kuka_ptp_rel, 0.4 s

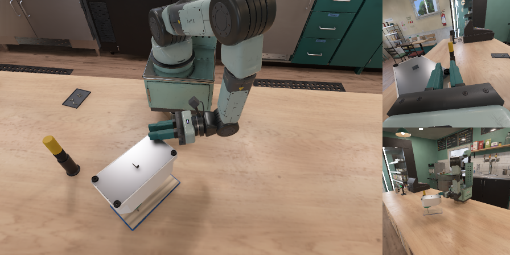R joints -35 57 2 129 -68 86 6, 317 -50 210, 23 -97 -5, -97 -23 0, 20. Camera 726 97 756, -62 -5 -78, -8 100 1

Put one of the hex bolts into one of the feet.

PTP_REL {A1 0.01, A2 -0.70, A3 0.02, A4 0.35, A5 0.03, A6 0.12, A7 -0.31}
GRIP(31.8)
